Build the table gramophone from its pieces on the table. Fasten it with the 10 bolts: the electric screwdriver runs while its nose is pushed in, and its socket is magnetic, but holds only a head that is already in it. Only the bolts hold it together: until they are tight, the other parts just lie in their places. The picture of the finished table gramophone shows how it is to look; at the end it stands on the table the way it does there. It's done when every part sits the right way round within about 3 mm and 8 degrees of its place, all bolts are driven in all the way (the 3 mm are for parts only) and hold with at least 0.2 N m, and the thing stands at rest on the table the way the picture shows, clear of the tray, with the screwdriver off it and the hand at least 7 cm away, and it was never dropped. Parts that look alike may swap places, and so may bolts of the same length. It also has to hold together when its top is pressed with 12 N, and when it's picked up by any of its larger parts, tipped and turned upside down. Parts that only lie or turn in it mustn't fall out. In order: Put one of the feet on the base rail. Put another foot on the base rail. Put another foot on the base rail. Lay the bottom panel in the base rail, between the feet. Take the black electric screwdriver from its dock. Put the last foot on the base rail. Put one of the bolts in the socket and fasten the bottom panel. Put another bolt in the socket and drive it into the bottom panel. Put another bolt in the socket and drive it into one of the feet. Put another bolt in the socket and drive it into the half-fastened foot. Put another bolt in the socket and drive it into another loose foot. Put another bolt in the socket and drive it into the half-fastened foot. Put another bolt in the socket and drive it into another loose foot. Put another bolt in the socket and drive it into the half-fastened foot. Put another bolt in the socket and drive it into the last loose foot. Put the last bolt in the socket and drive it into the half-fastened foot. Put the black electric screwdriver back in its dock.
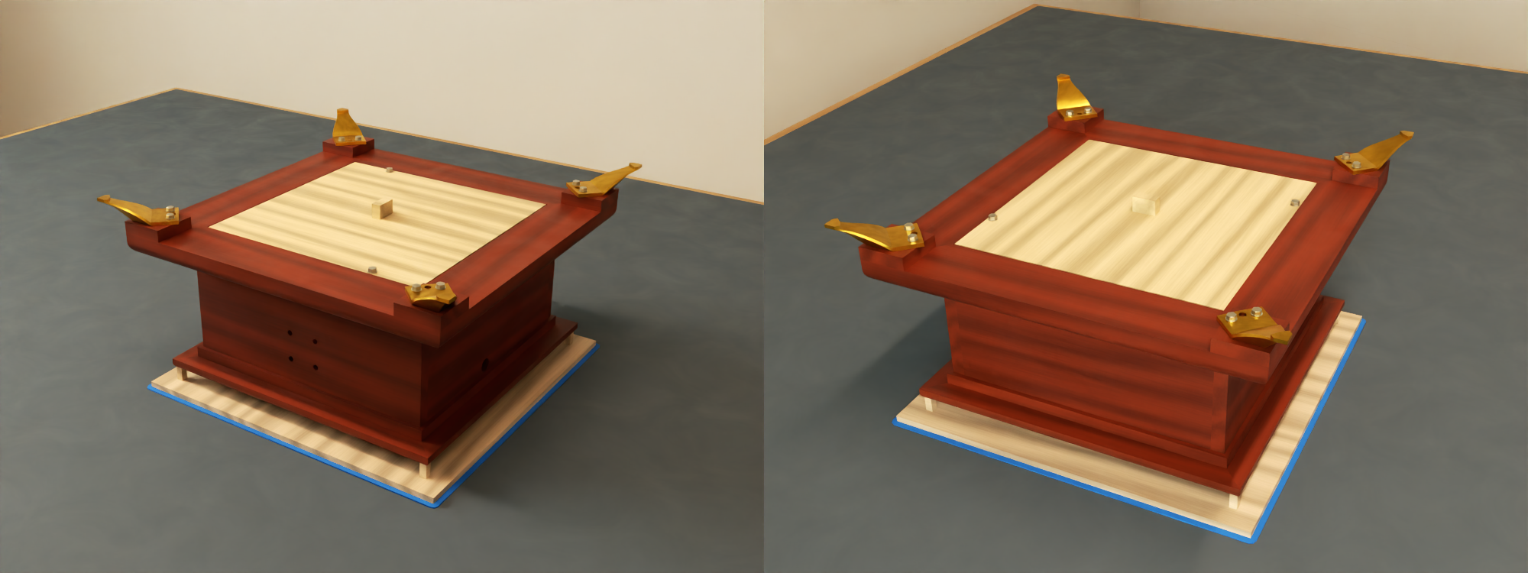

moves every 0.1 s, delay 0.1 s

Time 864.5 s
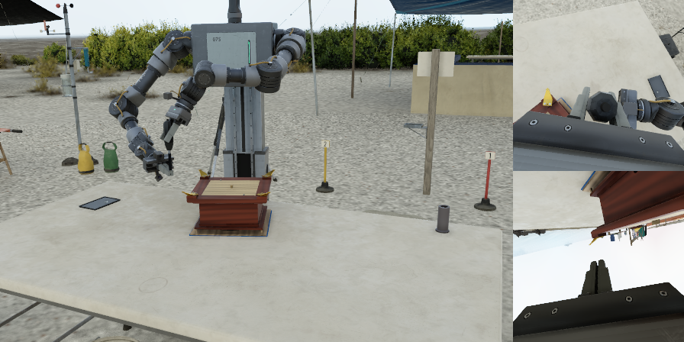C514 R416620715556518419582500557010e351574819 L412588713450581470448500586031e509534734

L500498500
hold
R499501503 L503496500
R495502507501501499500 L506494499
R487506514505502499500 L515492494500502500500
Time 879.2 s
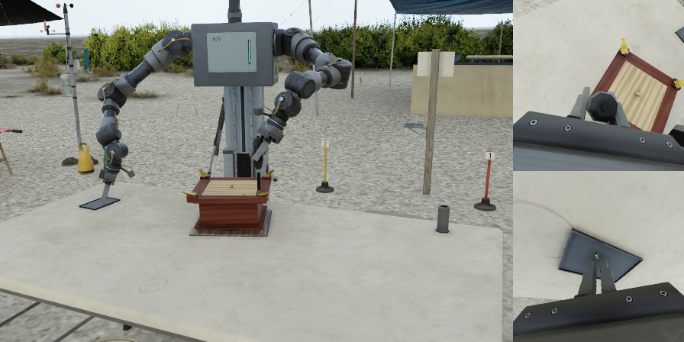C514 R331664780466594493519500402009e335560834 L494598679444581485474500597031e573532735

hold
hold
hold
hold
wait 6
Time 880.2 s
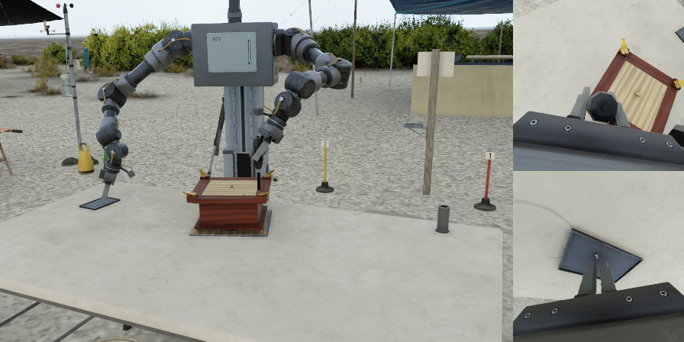C514 R331664780466594493519500402009e335560834 L494598679444581485474500597031e573532735

hold
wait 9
R500501500 L500499500500500501500
R500504500500499500500 L500500501
R500506500 L500501501
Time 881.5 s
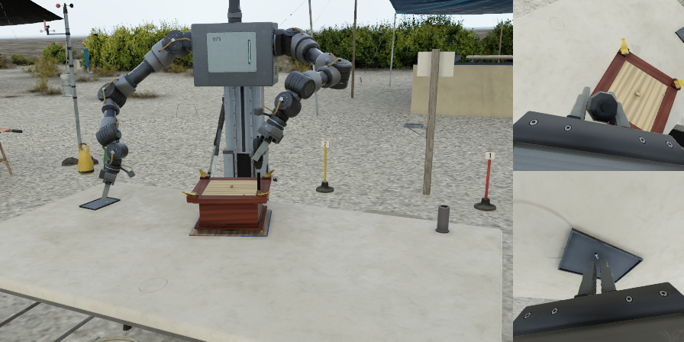C514 R330664780466594493519500402009e335560834 L494598679443581485474500597031e573532735

R500506500 L500502502
R500505500 L500502501
R500505500 L499501500
R500504500 L500500499
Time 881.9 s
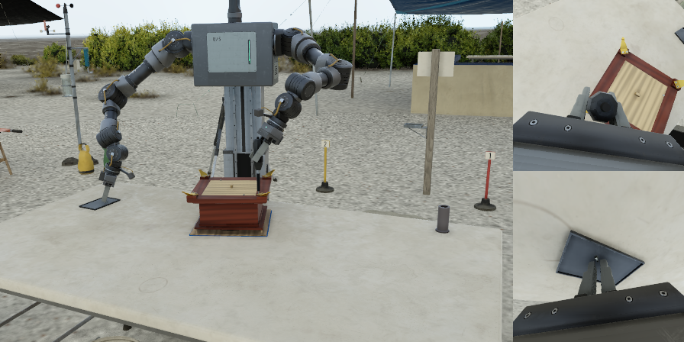C514 R330667780466594493520500402009e336562833 L494599679443581485474500597031e573533735

R500503500 L501500500
R500501500500500500491 L502500501
L501500503
hold
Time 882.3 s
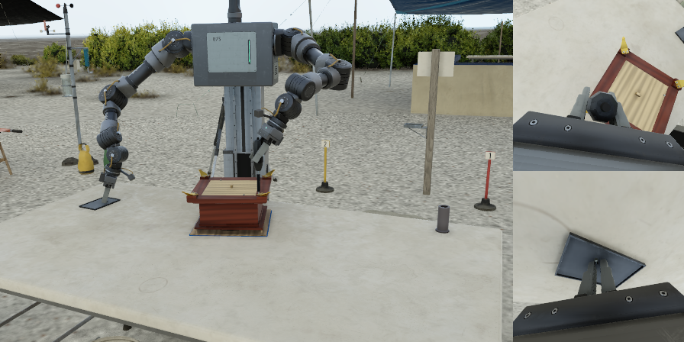C514 R330668780466594493520500402008e336562833 L494600679443581485474500597031e573533735

L498499502
L498499500
L499499499
hold
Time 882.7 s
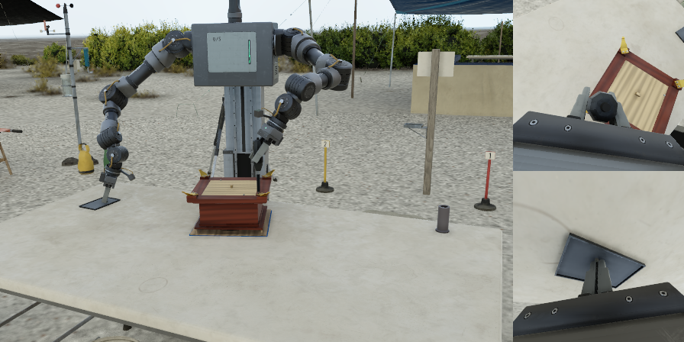C514 R331668780466594493520500402002e336562833 L493600679443581484474500596031e573533735

L501498500
hold
L501499500
hold
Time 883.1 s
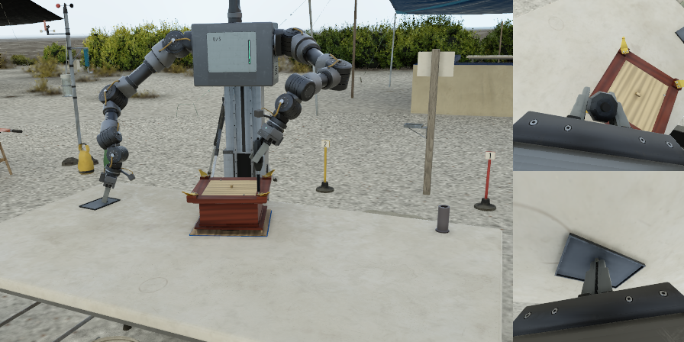C514 R331668780466594493520500402002e336562833 L494600679443581485474500597031e573533735

hold
hold
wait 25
R500497500500499500500 L500501501
R501493500501498500500 L500503501
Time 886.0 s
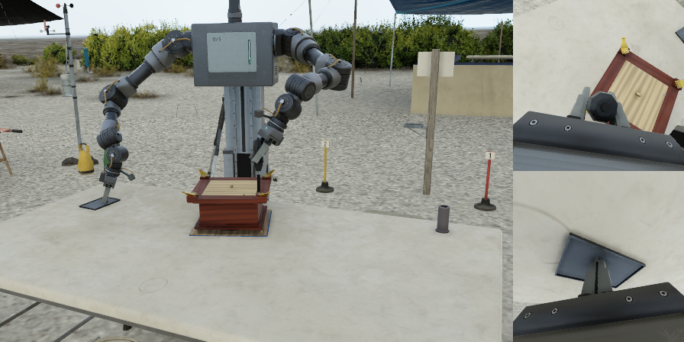C514 R331667780466594493520500402002e336562833 L494600679443581485474500597031e573533735

R504487497501493499500e493490498 L500505501
R510482493502485498500 L500505500
R515481488504474498500 L500505501
R520483484505465499500 L500506501
